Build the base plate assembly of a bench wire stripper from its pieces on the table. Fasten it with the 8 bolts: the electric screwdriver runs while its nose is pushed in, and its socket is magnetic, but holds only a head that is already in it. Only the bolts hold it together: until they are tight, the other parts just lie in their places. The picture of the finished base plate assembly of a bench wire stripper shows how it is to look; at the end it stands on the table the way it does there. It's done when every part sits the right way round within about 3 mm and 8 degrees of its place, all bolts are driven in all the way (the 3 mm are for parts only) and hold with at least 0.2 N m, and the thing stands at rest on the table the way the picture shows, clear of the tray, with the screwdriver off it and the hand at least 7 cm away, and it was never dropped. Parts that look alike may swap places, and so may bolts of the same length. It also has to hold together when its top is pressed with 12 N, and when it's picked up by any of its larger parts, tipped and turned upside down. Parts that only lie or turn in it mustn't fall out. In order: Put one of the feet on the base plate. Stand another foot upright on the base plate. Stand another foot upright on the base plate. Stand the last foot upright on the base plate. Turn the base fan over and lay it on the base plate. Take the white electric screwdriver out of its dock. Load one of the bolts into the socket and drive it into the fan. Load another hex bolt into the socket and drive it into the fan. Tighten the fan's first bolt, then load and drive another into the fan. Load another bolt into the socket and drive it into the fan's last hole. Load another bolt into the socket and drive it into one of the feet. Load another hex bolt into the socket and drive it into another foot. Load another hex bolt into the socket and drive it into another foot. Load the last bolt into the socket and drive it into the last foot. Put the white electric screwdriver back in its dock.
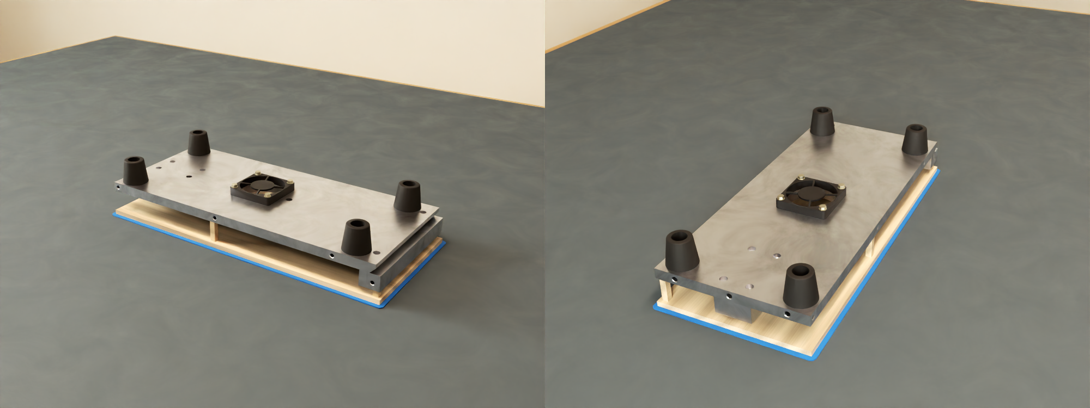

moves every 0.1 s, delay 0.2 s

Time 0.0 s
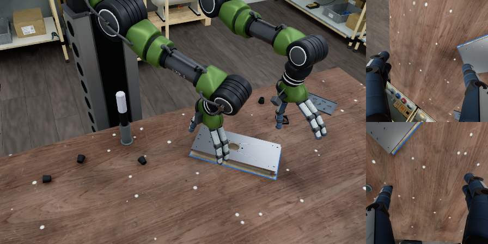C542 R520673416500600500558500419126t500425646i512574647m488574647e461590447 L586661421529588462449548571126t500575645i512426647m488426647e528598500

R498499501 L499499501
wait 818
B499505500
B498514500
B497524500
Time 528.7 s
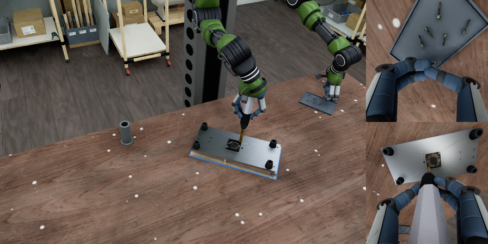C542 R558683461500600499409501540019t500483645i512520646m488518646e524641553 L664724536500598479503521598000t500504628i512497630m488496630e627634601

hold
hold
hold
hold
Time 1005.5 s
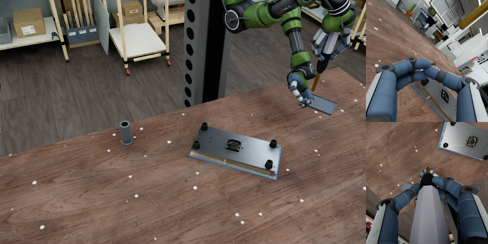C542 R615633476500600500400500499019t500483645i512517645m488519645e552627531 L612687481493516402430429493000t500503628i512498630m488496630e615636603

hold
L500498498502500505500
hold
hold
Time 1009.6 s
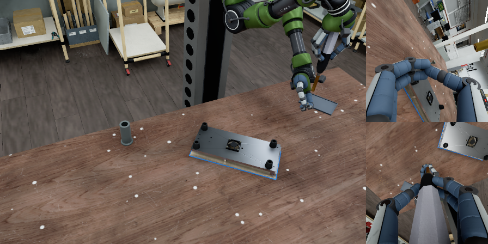C542 R615633476500600500400500499019t500483645i512517645m488519645e552627531 L612687477490521403445417488000t500504629i512496630m488495631e616634599

hold
hold
hold
hold
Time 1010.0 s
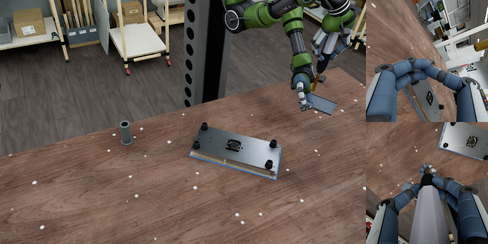C542 R615633476500600500400500499019t500483645i512517645m488519645e552627531 L612687477490521403445417488000t500504629i512496630m488495631e616634599

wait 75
R500502501500502500500
R502511501501507502500
R504521500501513503500
R506528500502516504500
R505528500502516504500
R503522500501512504500
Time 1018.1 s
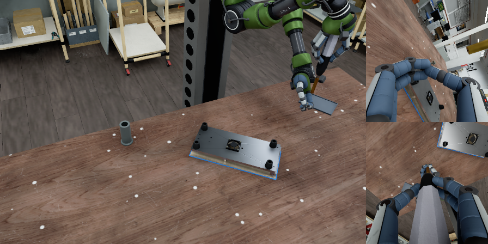C542 R616637476498600501400498508019t500483645i512517645m488519645e552628533 L612687477490521403445417488000t500504629i512496630m488495631e616634599

R501515500
R500508501500503501500
R500504502
R499502502
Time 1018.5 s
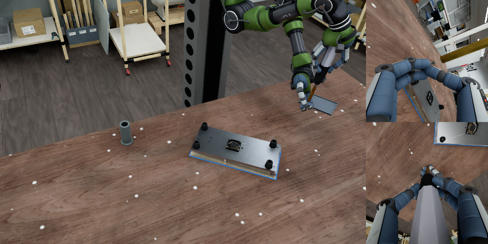C542 R617645475495600503402494521019t500483645i512517645m488519645e552629535 L612687477490521403445417488000t500504629i512496630m488495631e616634599

hold
R499500501
hold
hold
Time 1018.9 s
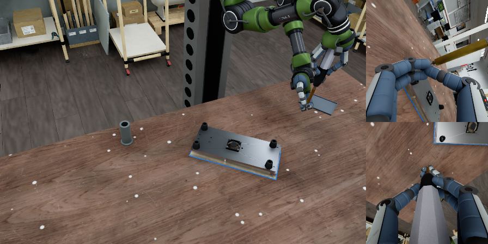C542 R616647475494600504403494522019t500483645i512517645m488519645e551630535 L612687477490521403445417488000t500504629i512496630m488495631e616634599

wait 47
R500498501
R500497500
hold
R500497500
hold
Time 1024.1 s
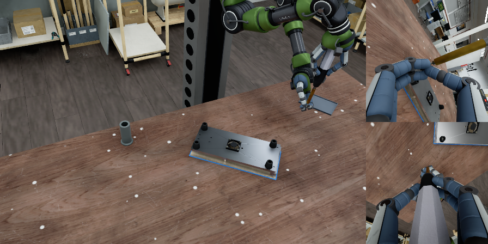C542 R617646475495600504403494522019t500483645i512517645m488519645e552629535 L612687477490521403445417488000t500504629i512496630m488495631e616634599

R500498501
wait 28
R499498501
R499499501
R499500502
R499500502
hold
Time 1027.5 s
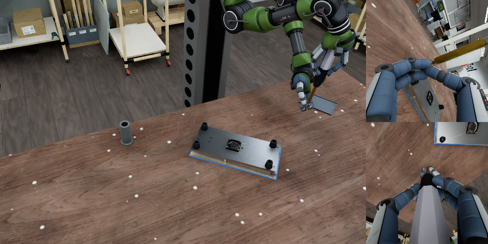C542 R616647475495600504403494522019t500483645i512517645m488519645e552629535 L612687477490521403445417488000t500504629i512496630m488495631e616634599

R499499502
R499499502
R499499502499503500500
R499499502499508500500
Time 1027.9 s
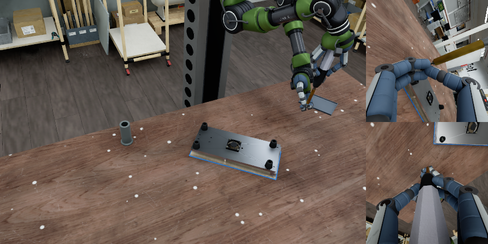C542 R616647475495600504403494522019t500483645i512517645m488519645e551630535 L612687477490521403445417488000t500504629i512496630m488495631e616634599

R499499502499504500500
R500498501500494500500
R501498501501491500500
R501497501501496500500
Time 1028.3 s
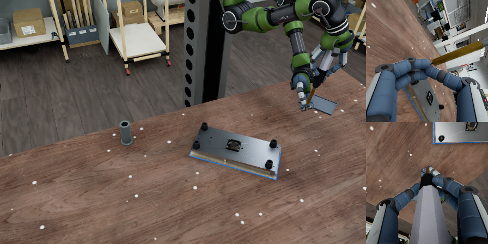C542 R616647475495600503403494524019t500483645i512517645m488519645e551630536 L612687477490521403445417488000t500504629i512496630m488495631e616634599

R500495501500501500500
R500493501 Li500502500
R500489501 Li500501500
R501486501 Li500502500
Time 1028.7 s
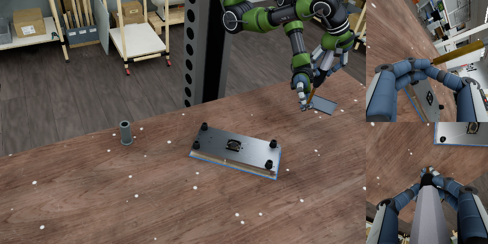C542 R616647475495600503402494521019t500483645i512517645m488519645e551630535 L612687477490521403445417488000t500504629i512496630m488495631e616634599

R501484501
R502484501 Li500499500
R501487501 Lt500500501
hold
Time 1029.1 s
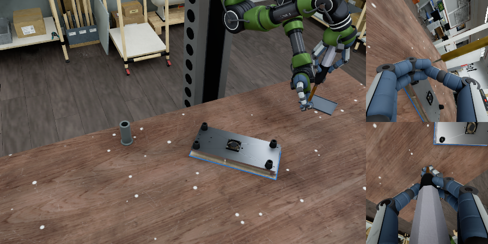C542 R617642475495600503403494522019t500483645i512517645m488519645e553628534 L612687477490521403445417488000t500504629i512498631m488495631e616634599

hold
R500497502
hold
hold
hold
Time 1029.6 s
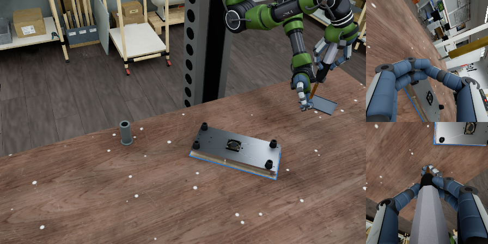C542 R617641475495600503403494522019t500483645i512517645m488519645e553628533 L612687477490521403445417488000t500504630i512496631m488495631e616634599

hold
hold
hold
hold
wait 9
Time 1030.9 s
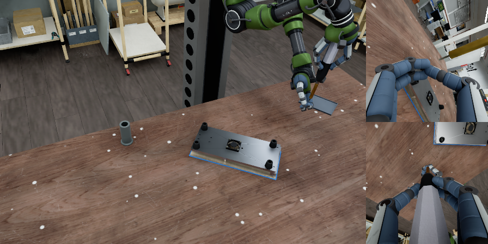C542 R617641475495600503403494522019t500483645i512517645m488519645e553628533 L612687477490521403445417488000t500504630i512496631m488495631e616634599

hold
hold
hold
hold
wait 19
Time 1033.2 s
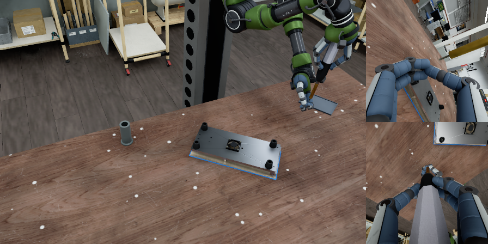C542 R617641475495600503403494522019t500483645i512517645m488519645e553628533 L612687477490521403445417488000t500504630i512496631m488495631e616634599

hold
hold
hold
hold
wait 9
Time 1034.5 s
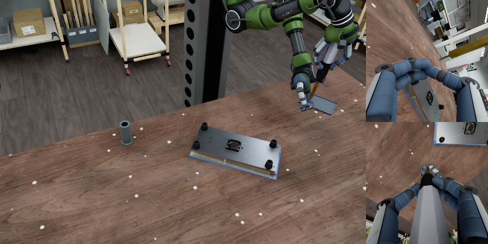C542 R617641475495600503403494522019t500483645i512517645m488519645e553628533 L612687477490521403445417488000t500504630i512496631m488495631e616634599

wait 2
Lt500501500
Lt500504500i500496500m500497500
Lt500508500i500493500m500494500
Lt500508500i500492500m500493499
hold
